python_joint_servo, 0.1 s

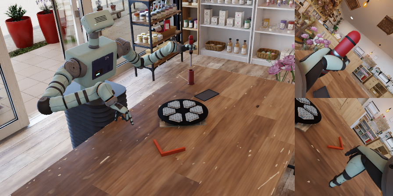R joints 48 75 -31 124 82 -86 72, 502 -256 152, 0 0 -100, 98 18 0, 61, tips 13 -11 103, 13 89 104, 5 36 62. L joints -2 42 45 110 97 -39 68, 468 523 290, 77 -63 7, -63 -78 -4, 0, tips 30 -55 86, 17 -30 60, 4 -29 59. Torso joints 188. Base. Camera 1446 -1197 1007, -56 68 -48, 79 60 -7
right.servo_j([0.831, 1.305, -0.543, 2.162, 1.435, -1.500, 1.258])
right.gripper.move(0.061)
right.move_thumb(0.013, -0.011, 0.103)
right.move_index(0.013, 0.089, 0.104)
right.move_middle(0.005, 0.036, 0.062)
left.servo_j([-0.042, 0.741, 0.783, 1.920, 1.696, -0.673, 1.188])
left.gripper.move(0.000)
left.move_thumb(0.030, -0.055, 0.086)
left.move_index(0.017, -0.030, 0.060)
left.move_middle(0.004, -0.029, 0.059)
torso.move(0.188)
base.move(0.000, 0.000, 0.000)

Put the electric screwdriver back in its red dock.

right.servo_j([0.830, 1.306, -0.543, 2.163, 1.435, -1.500, 1.258])
right.move_thumb(0.013, -0.010, 0.103)
right.move_index(0.012, 0.089, 0.104)
right.move_middle(0.005, 0.036, 0.063)
left.servo_j([-0.042, 0.739, 0.782, 1.918, 1.698, -0.674, 1.181])
left.move_thumb(0.029, -0.058, 0.084)
left.move_index(0.018, -0.038, 0.046)
left.move_middle(0.005, -0.038, 0.048)
